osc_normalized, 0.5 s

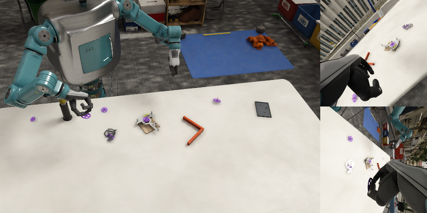R 492 -294 982, 57 -7 -82, -5 99 -12, 0, tips 17 38 106, 19 52 109, 6 44 67. L 483 253 912, 0 0 -100, -82 57 0, 9, tips 18 -30 106, 18 -65 108, 6 -43 74. Base. Camera 1258 -635 1876, -48 50 -72, 69 72 4

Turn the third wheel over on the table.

[0.020, 0.001, 0.048, -0.001, -0.002, -0.034, 1.00, 0.000, 0.000, 0.000, 0.000, 0.000, 0.000, 0.000, 0.000, 0.000, 0.000, 0.000, 0.000, 0.000, 0.000, 0.000, 0.82, 0.000, 0.000, 0.000, 0.000, 0.000, 0.000, 0.000, 0.000, 0.000, 0.000, 0.000, 0.000]
